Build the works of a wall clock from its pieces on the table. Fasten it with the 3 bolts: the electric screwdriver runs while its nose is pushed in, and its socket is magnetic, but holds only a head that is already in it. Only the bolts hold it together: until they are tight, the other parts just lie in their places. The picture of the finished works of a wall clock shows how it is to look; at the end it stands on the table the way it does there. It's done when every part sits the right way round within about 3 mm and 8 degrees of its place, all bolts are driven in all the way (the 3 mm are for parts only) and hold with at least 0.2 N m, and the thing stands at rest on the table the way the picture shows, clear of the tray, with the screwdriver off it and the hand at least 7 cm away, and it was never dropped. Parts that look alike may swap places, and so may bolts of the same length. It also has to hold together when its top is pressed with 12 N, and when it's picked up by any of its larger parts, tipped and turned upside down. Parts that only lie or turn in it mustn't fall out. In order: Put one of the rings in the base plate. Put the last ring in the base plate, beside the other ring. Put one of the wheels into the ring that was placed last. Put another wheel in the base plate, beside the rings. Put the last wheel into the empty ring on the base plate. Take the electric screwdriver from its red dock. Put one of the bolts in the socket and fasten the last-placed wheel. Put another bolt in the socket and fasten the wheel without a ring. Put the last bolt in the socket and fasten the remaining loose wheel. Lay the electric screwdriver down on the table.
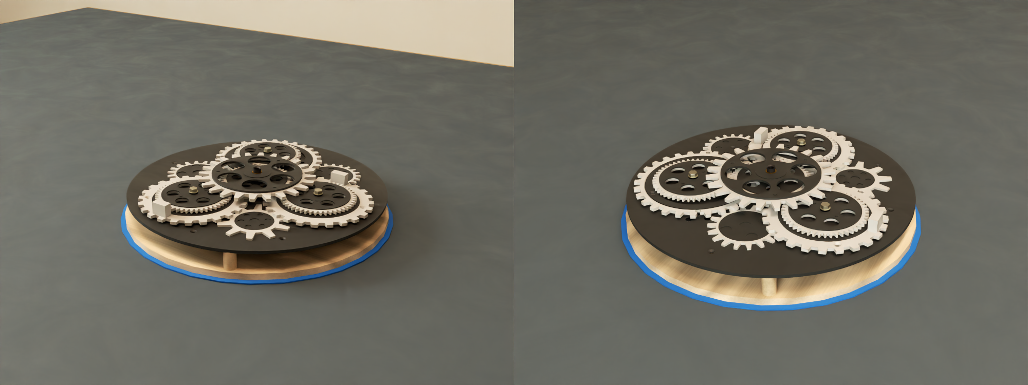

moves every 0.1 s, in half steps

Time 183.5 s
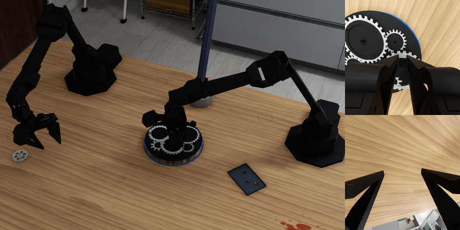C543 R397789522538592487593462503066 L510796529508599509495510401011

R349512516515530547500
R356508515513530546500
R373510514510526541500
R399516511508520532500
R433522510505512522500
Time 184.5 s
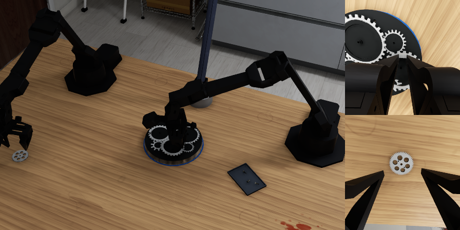C543 R367798528505600496598495480066 L510797529508599509495509401011

hold
hold
hold
L497496502498500501500
hold
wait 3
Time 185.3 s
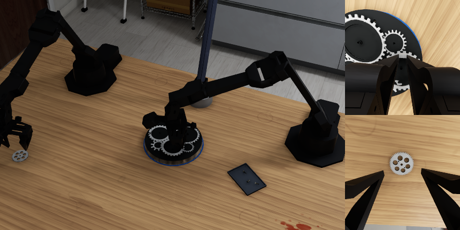C543 R367798528505600496598495479066 L510798529509599509495509401011

hold
hold
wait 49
R496494498498508501500 L497494500
R497496500498516501500 L497496500
R497502500500536500500 L500502500500500500500
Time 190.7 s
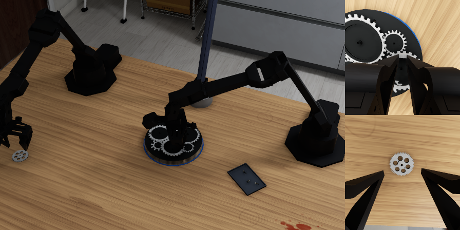C543 R367798528505600496597495478066 L510798529509599509495509401011

R497508502502554499500 L501508502
R497510502502570499500 L502512503500498497500
R497512502503578498500 L501512504
R496514501502582499500 L495506504498498501500
R496514501503584498500 L487498503499500506500
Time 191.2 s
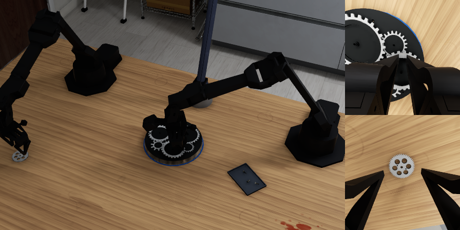C543 R367801528504600496576494435066 L510801529511599509496509400011

R496516501502582499500 L484494502
R494516502502580496500 L483492501501500507500
R494518502500568497500 L484490502
R496520501502554499500 L484488502499500506500
R497518500500534500500 L484488502500500503500
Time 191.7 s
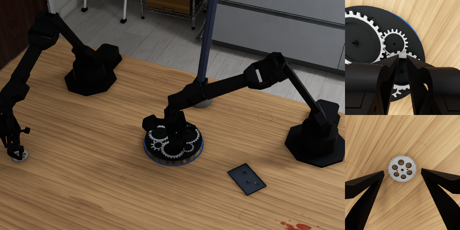C543 R367804529504600496537495407066 L510801529510599509496509400011

R499516498 L484488502500502500500
R499512498498508501500 L484488502499502496500
R497510500 L484488502499502493500
R497506500 L486490501499502493500
L488490502499502493500
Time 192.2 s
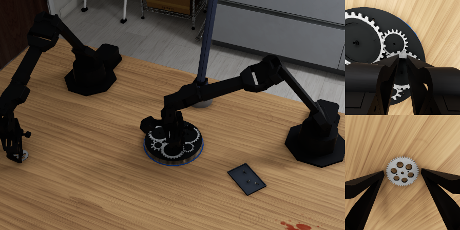C543 R367808529504600496526495404066 L510801529517598509496510401011

R496490495497500502500 L490492500499502496500
R494476492493500503482 L494492499499500496500
R494472489 L494486499498500501500
L494476499498500504515
L496474501499500506500
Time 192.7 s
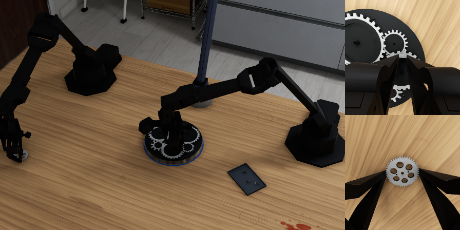C543 R367808529504600496526495404057 L510801529521597509496510401016

L494474502
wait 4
R495468491
R494464489493500503500
R494450489491500505500
R493432485488500504500
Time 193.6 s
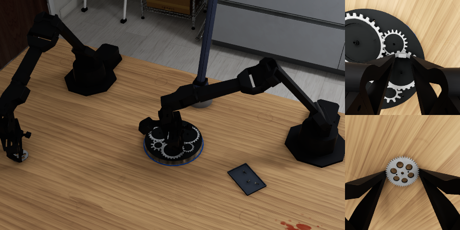C543 R367808529504600496526495404057 L510801529521597509496510401026

R493410485
R492390483
R492394486
R492408486
hold
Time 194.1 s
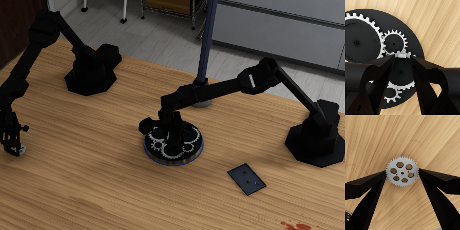C543 R367800529504600496526495404057 L510801529521597509496510401026

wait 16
L494474502
hold
hold
hold
hold
hold
hold
hold
hold
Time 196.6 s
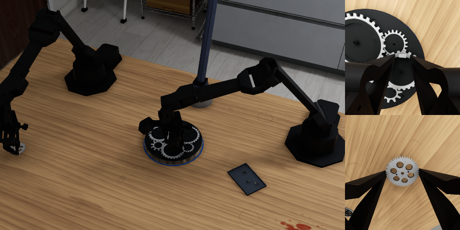C543 R366798528504600495527495404057 L510801529521597509496510401026

R498454488 L494466502499500508500
R511458488488500502500 L490452500499500511500
R535460483488498494500 L489436499
R565462476483498485500 L489422496497500512500
R592460468481496477500 L489404496500500513512
R613454459478498469500 L493390501507500515500
